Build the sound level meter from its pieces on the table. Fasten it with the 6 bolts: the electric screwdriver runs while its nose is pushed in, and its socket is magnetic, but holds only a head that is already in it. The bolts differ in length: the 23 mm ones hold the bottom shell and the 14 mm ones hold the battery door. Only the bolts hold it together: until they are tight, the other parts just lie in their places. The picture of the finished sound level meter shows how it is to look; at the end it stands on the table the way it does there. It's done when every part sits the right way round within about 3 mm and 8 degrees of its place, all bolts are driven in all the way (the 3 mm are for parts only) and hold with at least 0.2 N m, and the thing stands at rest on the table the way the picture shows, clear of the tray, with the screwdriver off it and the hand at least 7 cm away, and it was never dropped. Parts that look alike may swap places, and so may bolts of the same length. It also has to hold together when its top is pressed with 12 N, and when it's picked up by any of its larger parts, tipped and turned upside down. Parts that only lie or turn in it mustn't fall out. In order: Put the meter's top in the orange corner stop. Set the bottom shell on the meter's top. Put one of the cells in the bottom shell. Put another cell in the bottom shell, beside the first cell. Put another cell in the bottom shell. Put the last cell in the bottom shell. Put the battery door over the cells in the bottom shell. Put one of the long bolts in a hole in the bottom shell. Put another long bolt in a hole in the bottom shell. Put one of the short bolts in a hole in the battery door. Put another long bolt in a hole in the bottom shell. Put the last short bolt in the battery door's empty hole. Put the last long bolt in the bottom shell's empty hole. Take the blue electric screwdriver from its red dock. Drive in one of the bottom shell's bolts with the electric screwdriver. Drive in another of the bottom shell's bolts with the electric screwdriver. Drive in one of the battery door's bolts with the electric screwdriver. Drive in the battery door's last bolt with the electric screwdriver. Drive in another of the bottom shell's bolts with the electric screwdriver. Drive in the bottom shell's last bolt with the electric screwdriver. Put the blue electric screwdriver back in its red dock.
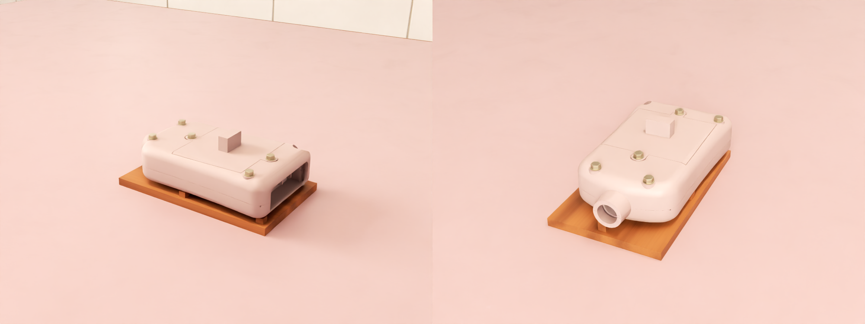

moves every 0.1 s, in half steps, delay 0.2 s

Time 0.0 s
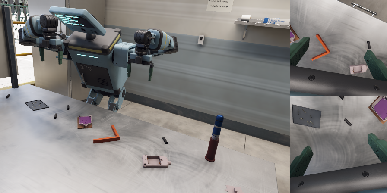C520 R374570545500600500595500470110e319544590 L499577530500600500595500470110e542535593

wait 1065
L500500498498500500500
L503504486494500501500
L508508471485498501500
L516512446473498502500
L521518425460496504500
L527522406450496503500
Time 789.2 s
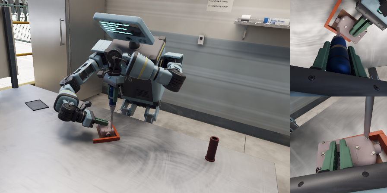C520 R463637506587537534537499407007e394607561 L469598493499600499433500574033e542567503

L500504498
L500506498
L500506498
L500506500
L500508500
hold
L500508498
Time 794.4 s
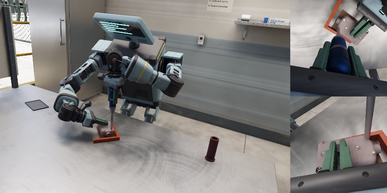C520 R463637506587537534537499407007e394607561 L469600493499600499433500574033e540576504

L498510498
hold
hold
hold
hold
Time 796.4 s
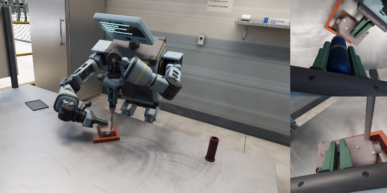C520 R463637506587537534537499407007e393607561 L469601493499600499433500574033e539578504

hold
hold
hold
hold
hold
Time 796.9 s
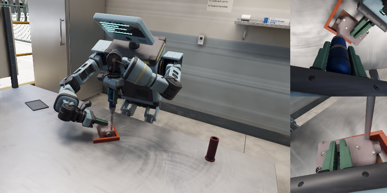C520 R463637506587537534537499407007e393607561 L469601493499600499433500574033e539578504

L500510498
hold
hold
L498510500
hold
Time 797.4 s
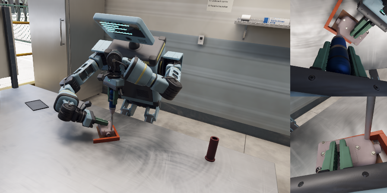C520 R463637506587537534537499407007e393607561 L469601493499600499433500574033e539578504

hold
L500510500
hold
hold
hold
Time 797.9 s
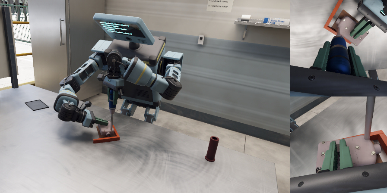C520 R463637506587537534537499407007e393607561 L469601493499600499432500574033e539578504

L498512498
hold
L500510500
hold
hold
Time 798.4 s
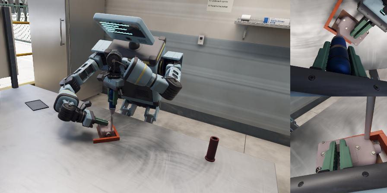C520 R463637506587537534537499407007e393607561 L469601493499600499433500574033e539578504

L498510498
hold
hold
hold
hold
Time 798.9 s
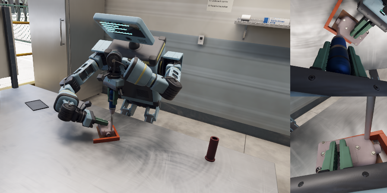C520 R463637506587537534537499407007e393607561 L469601493499600499433500574033e539578504

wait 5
L500504500
L500496500e507488497
L500488500
L500474500e505468497
L500454500e504448499
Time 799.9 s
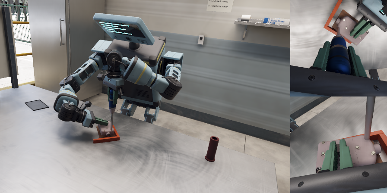C520 R463637506587537534537499407007e393608561 L469600493499600499433500574033e539576504

L500444498500500500500e504436501
L500442498e505430503
Re498504500 L500450500e505438503
L500462500
L500480500e502476502
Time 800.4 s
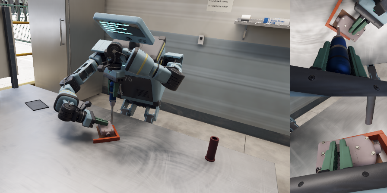C520 R463637506587537534537499407007e394607561 L469587493499600499433500574033e541560504

hold
hold
L500500500
hold
hold
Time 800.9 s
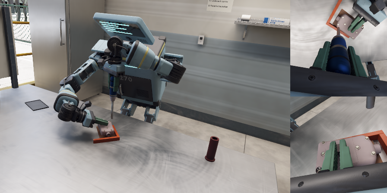C520 R463637506587537534537499407007e394607561 L469584493499600499433500574033e541557504

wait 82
R500506500502500502514
hold
hold
hold
hold
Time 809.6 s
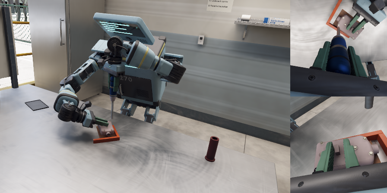C520 R463637505586537534537500407021e394607560 L469584493499600499433500574033e541557504

hold
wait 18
R500504500 L503500497
R498502500 L510504490498494498500e508494500
R494496499 L524508483499484494500e518486500
R489486495e490498500 L542514468498474489500e530474502
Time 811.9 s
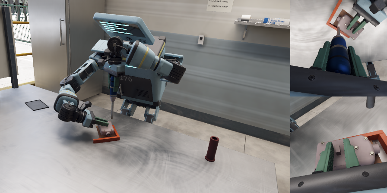C520 R463637506586537534537500407021e394607560 L470585492500600499431501573033e541557504

R485474495 L558522457497464487500e538466504
R477462493500500500500 L572526450496456483500e541462507
R468444485 L579520446494450482500e541452511
R463440484 L588524445494448482500e540460513
R460434485 L594518447493448484500
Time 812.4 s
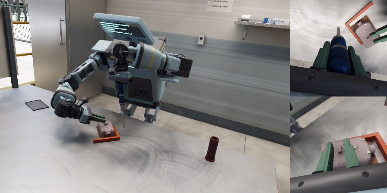C520 R457629504586537534537500407021e391602560 L486591481514599498411513544033e551548506

R462436486 L595508451493448486500e540496505
R468444487 L593504457493448486500
R479462493 L596504462490448488500e541486509
R489476495 L598500464490448490500e546480514
R494490499 L599494468490446492500
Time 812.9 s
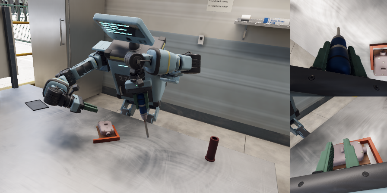C520 R448614500586537534537500407021e388595558 L512595468527596502404527495033e563545508

L600492473489446494500
R500502500 L599486477489446495500e554496516
L598478482488446497500
L597474486486444499500
L599474489485444501500
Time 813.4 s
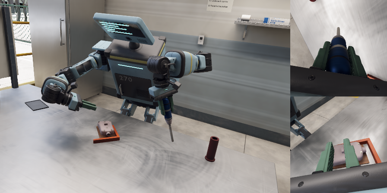C520 R448612500586537534537500407021e389593557 L540592460529595507421528446033e577543512

L596470492487444503500e555496530
L593468498486444507500
L592466502486442509500
L591466504486442509500
L588468509487444512500
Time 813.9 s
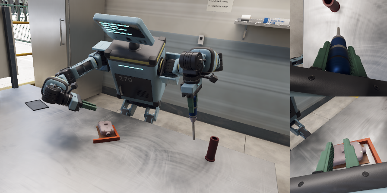C520 R447612500586537534537500407021e388594557 L569583459519598508466514407033e593544520

L583470512487444513500
L579476515489446514500
L568484515489454512500
L553496512492464510500
L535504508494476507500
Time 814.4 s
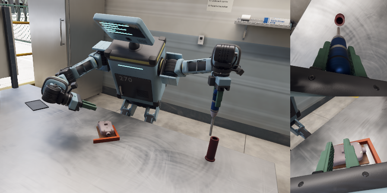C520 R448612500586537534537500407021e388594557 L588578462505600503509502400033e607547530

L518510504497488503500
L506510501500496502500
hold
L500500500
hold
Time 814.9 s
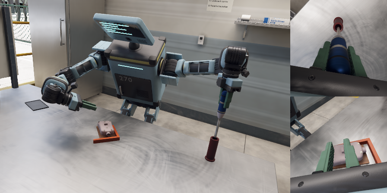C520 R448612500586537534537500407021e388594557 L594580463501600501521500402033e611550533

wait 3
L498502502
L498506500
L500514500
L502522500
L502534500e510508508
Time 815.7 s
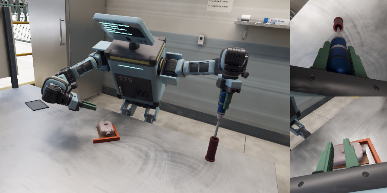C520 R448612500586537534537500407021e388594557 L593583463501600501521500402033e612551534

L500542502
L500548502
L500556500
L500556500
L500554500
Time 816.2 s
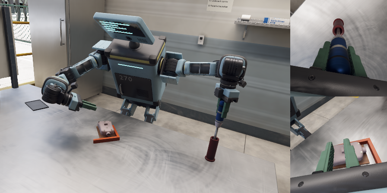C520 R448612500586537534537500407021e389593557 L594594463501600501521501402033e614555535

L500548500
L500540500
L500530502
L500520502
L500510502
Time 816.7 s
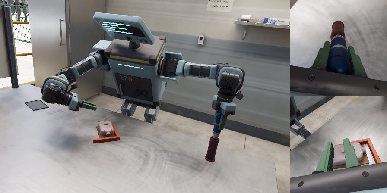C520 R448612500586537534537500407021e389593557 L594608463501600501521500402033e616560536

L500506500
hold
R500500500 L500504498498498500523
hold
L500502500500500500500
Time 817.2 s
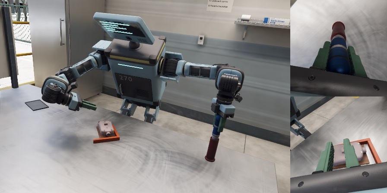C520 R448612500586537534537500407021e389593557 L594609463501600500521500402041e616560536

hold
hold
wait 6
L500496500
L500490500
L500476500
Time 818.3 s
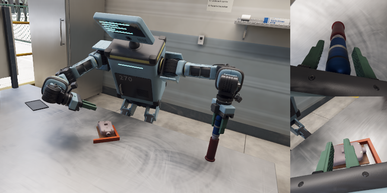C520 R448612500586537534537500407021e389593557 L594609463501600500521500402056e616560536

L500460500
L500448500e493478496
L500438500
L498436500
L498442500
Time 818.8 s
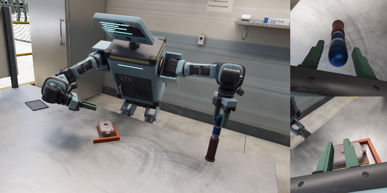C520 R447612500586537534537500407021e388594557 L594595463501600500521500402056e615556536

L500456500
L500470498
L500484498
L500494500
hold
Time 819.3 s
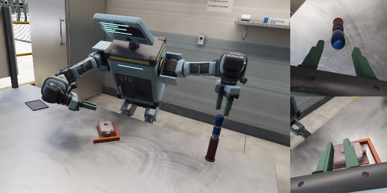C520 R447612500586537534537500407021e388594557 L594586463501600500521500402056e613553534

hold
hold
hold
hold
hold
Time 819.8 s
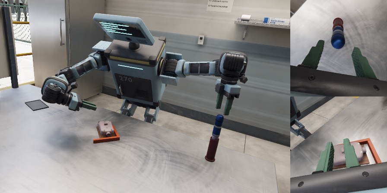C520 R448612500586537534537500407021e388594557 L594586463501600500521500402056e613553534

hold
hold
hold
hold
hold
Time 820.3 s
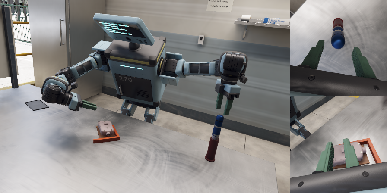C520 R448612500586537534537500407021e388594557 L594586463501600500521500402056e613553534

done
